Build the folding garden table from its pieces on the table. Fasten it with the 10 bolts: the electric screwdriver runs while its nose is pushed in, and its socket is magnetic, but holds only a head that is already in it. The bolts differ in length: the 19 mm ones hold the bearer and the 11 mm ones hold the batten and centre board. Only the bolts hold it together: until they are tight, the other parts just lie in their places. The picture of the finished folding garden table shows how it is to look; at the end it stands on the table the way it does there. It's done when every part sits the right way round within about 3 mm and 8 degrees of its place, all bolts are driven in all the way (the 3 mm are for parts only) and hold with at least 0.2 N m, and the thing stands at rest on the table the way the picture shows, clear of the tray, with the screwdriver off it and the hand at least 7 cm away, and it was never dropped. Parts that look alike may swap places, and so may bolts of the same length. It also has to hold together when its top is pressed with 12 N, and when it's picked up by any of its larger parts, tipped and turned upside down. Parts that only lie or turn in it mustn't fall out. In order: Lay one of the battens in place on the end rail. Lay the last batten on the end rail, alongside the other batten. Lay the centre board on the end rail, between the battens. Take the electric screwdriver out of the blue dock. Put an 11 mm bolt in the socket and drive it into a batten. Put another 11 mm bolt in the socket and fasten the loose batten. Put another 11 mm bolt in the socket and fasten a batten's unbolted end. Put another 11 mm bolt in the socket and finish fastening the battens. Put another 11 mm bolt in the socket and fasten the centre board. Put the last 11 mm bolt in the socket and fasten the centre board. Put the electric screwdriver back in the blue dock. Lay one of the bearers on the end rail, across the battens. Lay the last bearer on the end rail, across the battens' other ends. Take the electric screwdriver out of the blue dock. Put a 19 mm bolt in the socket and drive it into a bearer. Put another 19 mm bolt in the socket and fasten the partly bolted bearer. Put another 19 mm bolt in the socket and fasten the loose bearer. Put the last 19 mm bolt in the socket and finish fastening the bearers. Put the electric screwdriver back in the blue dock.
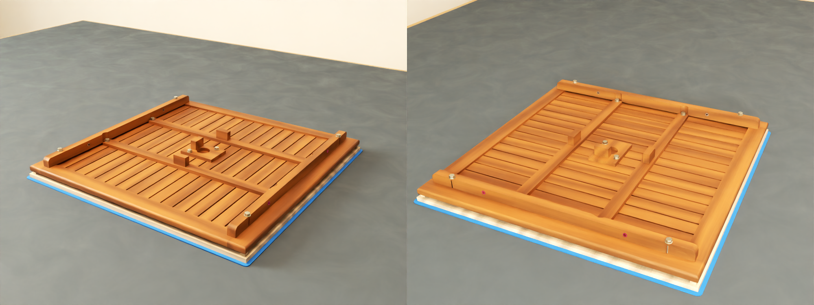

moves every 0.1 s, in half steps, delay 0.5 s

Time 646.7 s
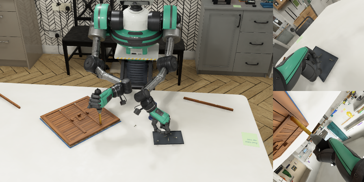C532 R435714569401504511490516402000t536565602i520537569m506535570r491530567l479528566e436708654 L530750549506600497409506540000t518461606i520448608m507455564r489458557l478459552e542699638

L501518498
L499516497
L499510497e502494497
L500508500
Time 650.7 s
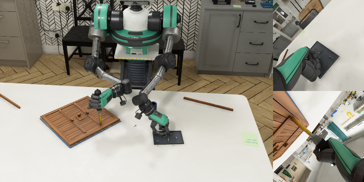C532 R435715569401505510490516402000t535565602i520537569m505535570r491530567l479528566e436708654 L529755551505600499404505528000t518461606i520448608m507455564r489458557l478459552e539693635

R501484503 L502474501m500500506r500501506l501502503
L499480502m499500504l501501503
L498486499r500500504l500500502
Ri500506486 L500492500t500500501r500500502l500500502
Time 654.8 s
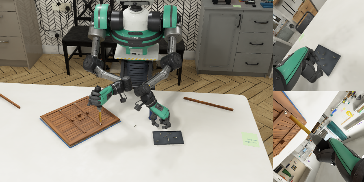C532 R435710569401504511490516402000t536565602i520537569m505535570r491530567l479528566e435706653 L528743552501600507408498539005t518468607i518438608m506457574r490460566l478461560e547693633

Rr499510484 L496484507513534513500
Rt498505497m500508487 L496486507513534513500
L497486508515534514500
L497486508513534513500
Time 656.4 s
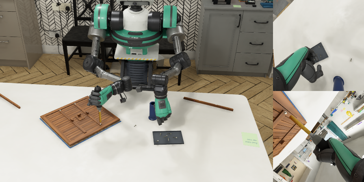C532 R435710569401504511490516402000t536565602i520537569m505535570r491530567l479528566e435706653 L525733559498588548486453587005t518468607i518438608m506457574r490460566l478461560e560692633

Rm500508487 L503506499493534515500
L501508498491534513500
L503508495489534514500
L504510493487534513500
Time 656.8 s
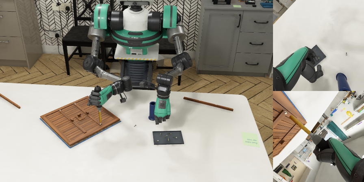C532 R435710569401504511490516402000t536565602i520537569m506535570r491530567l479528566e435706653 L525732559501588547512453588005t518468607i518438608m506457574r490460566l478461560e562693633

L504514493484532514500
Ri501506486l499513482 L504516493484532514500e516506508
Rm499508487 L507516493484532514500
L505514492482532512500
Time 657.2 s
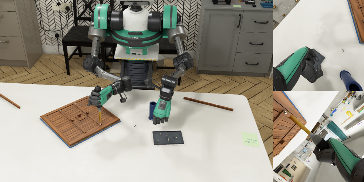C532 R435710569401504511490516402000t536565602i520537569m506535570r491530567l479528566e435706653 L526734558503591542538460583005t518468607i518438608m506457574r490460566l478461560e564694634

L505520492481530511500
L507518490479530510500
Ri500506486l498512481 L506518487476528511500
L506518487475528510500
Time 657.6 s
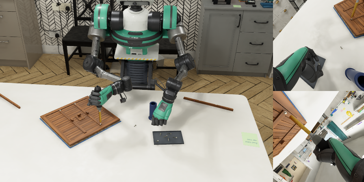C532 R435710569401504511490516402000t536565602i520537569m506535570r491530567l479528566e435706653 L526737556504595532560472575005t518468607i518438608m506457574r490460566l478461560e567696636

L506520487475526510500
L505516489477524509500
L504510491484518506500
Rm500508486 L503506495491510503500
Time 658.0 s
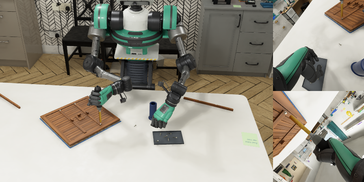C532 R435710569401504511490516402000t536565602i520537569m505535570r491530567l479529566e435706653 L527740554502598519577487563005t518468607i518438608m506457574r490460566l478461560e569697638

L501502498496504502500
hold
hold
hold
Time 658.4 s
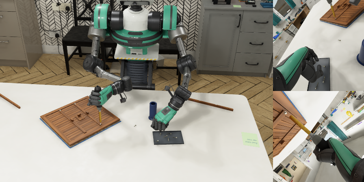C532 R435710569401504511490516402000t536565602i520537569m505535570r491530567l479528566e435706653 L528744550497600502587502549005t518468607i518438608m506457574r490460566l478461560e570699639

hold
hold
hold
hold
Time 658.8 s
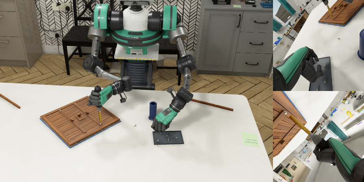C532 R435710569401504511490516402000t536565602i520537569m505535570r491530567l479528566e435706653 L529745549495600498590505544005t518468607i518438608m506457574r490460566l478461560e570699639

hold
hold
hold
hold
Rm501508487
hold
Ri499506486
hold
hold
Rm500508487
hold
Rl499513481
Ri500506486
hold
hold
Rm499508487r498510484
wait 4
Rr499510484
hold
hold
Rm500508486
hold
hold
hold
Rl498512481 L499500502500502500500
L501506503500506500500
Rr499510484 L501514503500510500500
Rm501508487 L501522503500514500500
L500524504500516500500
L500526504498516499500
L498524503498512499500
Ri501506486 L498520503500508500500
L499514502
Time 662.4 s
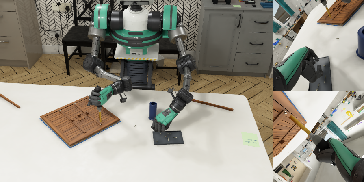C532 R435710569401504511490516402000t536565602i520537569m505535570r491530567l478528566e435706653 L529747550495600499591505541005t518468607i518438608m506457574r490460566l478461560e569699639

Rm500508486r500510484l499513481 L500510500500502500500
L502508501
L500506500
L502506501
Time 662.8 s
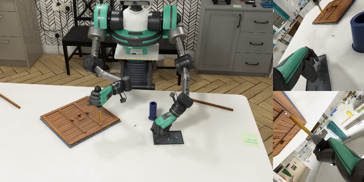C532 R435710569401504511490516402000t536565602i520537569m506535570r491530567l479528566e435706653 L528751550495600499595505532005t518468607i518438608m506457574r490460566l478461560e566697637

Ri500506487m499508487
R500498500
Rr499510484
L501504503
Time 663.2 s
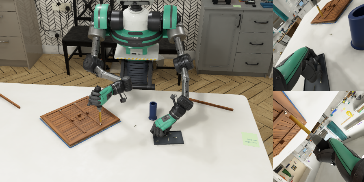C532 R435710569401504511490516402000t536565602i520537569m506535570r492530567l479528566e435706653 L528755550495600499596505529005t518468607i518438608m506457574r490460566l478461560e565696636

hold
hold
Lt500500501
hold
Rr498510483 Li500501500
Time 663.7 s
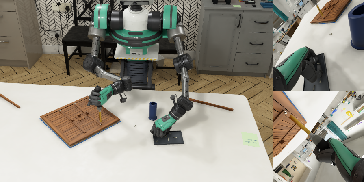C532 R435710569401504511490516402000t536565602i520537569m505535570r491530567l479528566e435706653 L528755550495600499595505529005t518467606i518438608m506457574r490460566l478461560e564696636

Lt500496500i501505500
L502502501
Ri500506486l498512481 Li500505500
Rm500508486 L502496501i500505500
Lt500499500i500505500
Lt500498501i501505500
Rr499510484 L499504502t500497500
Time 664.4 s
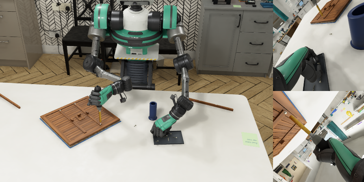C532 R435710569401504511490516402000t536565602i520537569m505535570r491530567l479528566e435706653 L528755550495600499595505529004t517467606i518439608m506457574r490460566l478461560e565696636

Lt500496500
Lt500500499i500501499
Lt500497498i500504498m500500498r500500498l501500498
Rl499512481 Lt501496497i501505497m500500497r500500497
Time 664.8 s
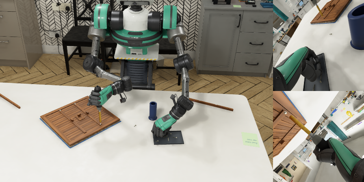C532 R435710569401504511490516402000t536565602i520537569m505535570r491530567l479528566e435706653 L529755550495600499595505529000t518463606i519446608m506457574r490460566l478461560e565696636

Lm500500497l501500497
Rm501508487 Lm500500497r500500497
Li500504498m500500497r500500497l500500498
Ri499506486 Lm500500497r500500497l500500498
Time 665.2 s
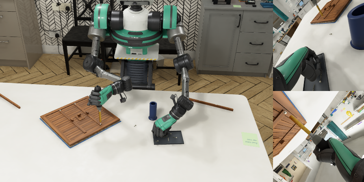C532 R435710569401504511490516402000t536565602i520537569m505535570r491530567l479528566e435706653 L529755550495600499595505529000t517462607i519448608m506457574r490460566l478461560e565696636

Lm500500497r500500497l500500498
Lt501497499m500500497r500499497l500499498
Rm500508487 L500500500l500499498
Rr500510484 L500496500m500499498
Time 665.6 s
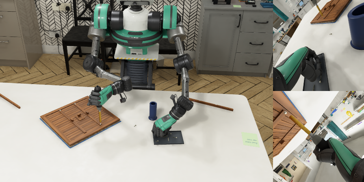C532 R435710569401504511490516402000t536565602i520537569m505535570r491530567l479528566e435706653 L528755550495600499595505529000t518462606i520449608m506457571r490460564l479461557e565696636

L502492501r500499499l500499499
Rt498505497 L502488501
L502486501r500499499
Ri500506486 L500482500
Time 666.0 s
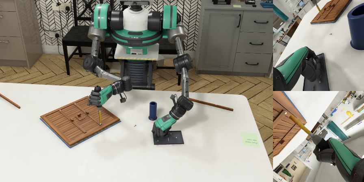C532 R435710569401504511490516402000t536565602i520537569m506535570r491530567l479528566e435706653 L528755550495600499595505529000t518461606i519449608m506457567r490460559l479460554e565696636

Rm499508487 L500480500m500500499r500499499
Rr499510484 L500482500l500500499
L500486500
Rl499513481 L499492502
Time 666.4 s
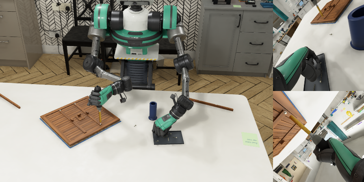C532 R435710569401504511490516402000t536565602i520537569m506535570r491530567l479528566e435706653 L529754550495600499595505529000t518462606i519449608m506456565r490459558l478459552e565696636

hold
hold
hold
hold
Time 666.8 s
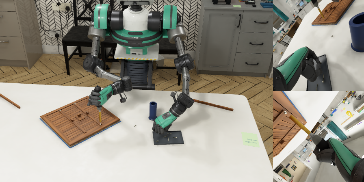C532 R435710569401504511490516402000t535565602i520537569m505535570r491530567l479528566e435706653 L529750550495600499595505529000t518462606i519449608m506456564r490458557l478459552e566696636

Rm500508486
Li501504497
hold
Rr498510484
Lt500496499
hold
Rl499512481
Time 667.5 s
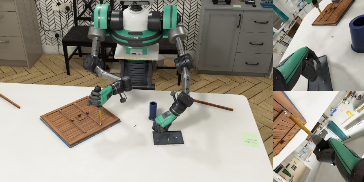C532 R435710569401504511490516402000t535565602i520537569m505535570r491530567l479528566e435706653 L528750550495600499595505529000t518462606i519449608m506456564r490457557l478459551e566696637

hold
Lt500497498
hold
Rr499510483
R501496503i501506486m501508487 L500496500
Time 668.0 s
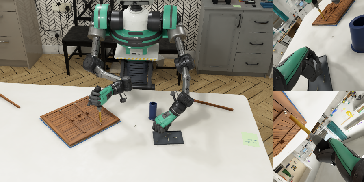C532 R435710569401504511490516402000t535565602i520537569m505535570r491530567l479528566e435706653 L528750550495600499595505529000t518461606i519449608m506456564r490457557l478459551e566696637

R501492503 L500490500
R499486502 L497484501
R499480502l498512481 L494478501503498502500
R500474500498498496500 L491474503505496503500
R502470501496498495500m500508487 L486468503507494504500
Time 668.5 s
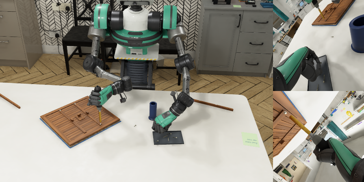C532 R435710569401504511490516402000t535565602i520537569m505535570r491530567l479528566e435706653 L528750550495600499595505529000t518461606i519449608m506456564r490457557l478459551e566696637

R502472504488498492500 L481468504509492504500
R505478508480496487500i500506487r499510484l499513481 L476468504513490506500
R505488510473494483500 L472470506515490507500
R507492512468494479500 L471472505513490509500
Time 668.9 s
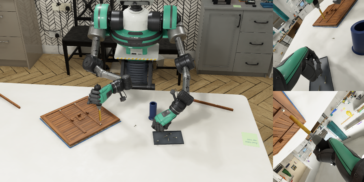C532 R435708569401504511490516402000t536565602i520537569m506535570r491530567l479528566e435706653 L528746550494600500595505530000t518461606i519449608m506456564r490457557l478459551e567696636

R507496514468494479500m499508487 L470474507513490509500
R507496514468494479500 L470474507513488506500
R507498514468494479500 L470474507513488506500
R508498513468494479500 L468474505515488507500
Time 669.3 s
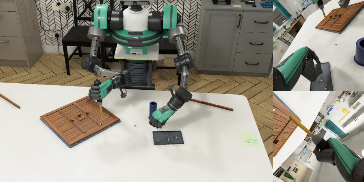C532 R436703569401510508492509401000t536565602i520537569m506535570r491530567l479528566e433706653 L524741551492599506593506535000t518461606i519449608m506456564r490457557l478459551e566695635

R507500514467494481500l498512481 L467476507515488507500
R507502514467494481500 L465476506515490507500
R506502516468494479500 L462476507512490508500
R507500514468494479500 L458478506512490508500
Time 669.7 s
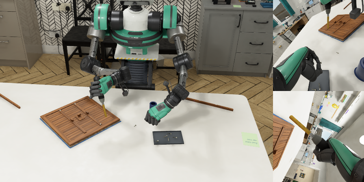C532 R437703572403526499497485401000t536565602i520537569m505535570r491530567l479528566e430709657 L517735553485598515590507544000t518461606i519449608m506456564r490457557l478459551e564694634

R508502517468494479500 L456482509513488506500
R512506518468494479500e485512524 L454484508515488507500
R513508520468494479500m500508486 L451486509515490507500
R514510523468494479500 L450486508512490508500
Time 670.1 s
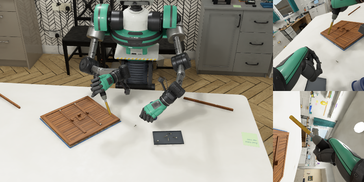C532 R439704574408537487498463407000t536565602i520537569m505535570r491530567l479528566e428713662 L510730554479595524586506551000t518461606i519449608m506456564r490457557l478459551e561693634

R516516527470494480500 L451488509510492507500
R519524534470494480500l499513481 L461492508508492505500
R524532532473496483500 L471494508505494503500
R531538530478496486500i499506486 L481496504503496502500
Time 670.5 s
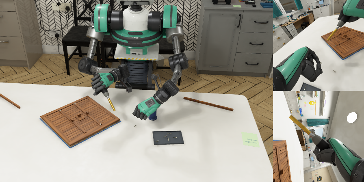C532 R441706577415545474496444417000t536565602i520537569m505535570r491530567l479528566e425716668 L501727556472591530581505559000t518461606i519449608m506456564r490457557l478459551e557693633

R533536512487498491500 L488498504
R530528493493498496500
R525516480r500510484
R519508481m501508487
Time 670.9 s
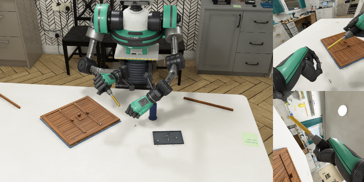C532 R445710582423549459491428431000t536565602i520537569m505535570r491530567l479528566e423720674 L492725557467588535577504563000t518461606i519449608m506456564r490457557l478459551e553693633

R512502489501500498500i500506486
Lt499497499
R502498501
hold
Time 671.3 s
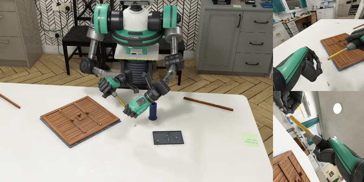C532 R450716583426549454488423437000t535565602i520537569m505535570r491530567l479528566e425722678 L489724558466587535576504564000t518461606i519449608m506456564r490457557l478459551e552693633

Rr499510484 L500498500t500497499
Rm500508487
hold
hold
